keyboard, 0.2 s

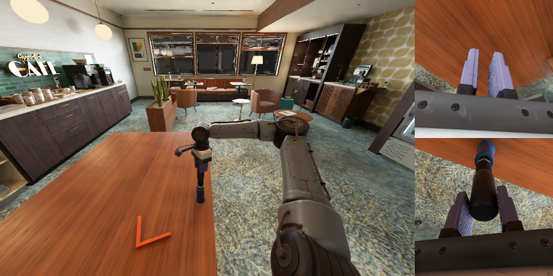R -30 429 502, -4 100 -8, -52 5 85, 34. L -562 392 -244, 0 100 0, 70 0 -71, 17. Base. Head -74 29. Camera 645, 0 48 88, 100 0 0

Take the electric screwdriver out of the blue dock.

R> d1 r25 w2 x34
